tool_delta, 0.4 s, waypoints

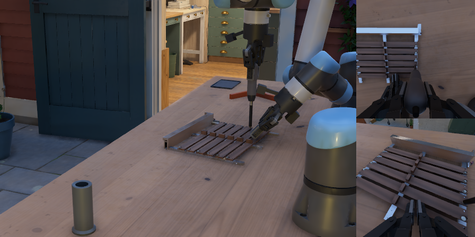R 245 474 1426, -65 76 7, 11 1 99, 6. L 237 317 1534, 0 100 0, 50 0 87, 34. Camera 513, 0 29 96, 100 -1 0

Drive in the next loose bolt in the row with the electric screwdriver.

R499501503500498500502 L498504500501499500490
